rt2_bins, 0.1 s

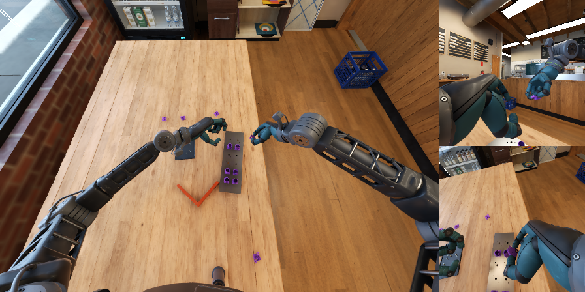R 510 -87 158, -22 64 -74, 88 -19 -43, 8, tips 17 30 106, 18 64 107, 6 43 68, -10 41 60. L 511 26 163, 3 -80 -60, -75 37 -54, 18, tips 17 -24 106, 17 -70 108, 6 -43 74, -10 -40 66. Base. Head 7 65. Camera 220 8 686, 42 5 -91, 12 -99 0

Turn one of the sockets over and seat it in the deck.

0 128 126 127 115 123 132 243 128 128 128 128 128 128 128 128 128 128 128 128 128 130 127 139 128 126 208 128 128 128 128 128 128 128 128 128 128 128 128 128 128 128 128 128
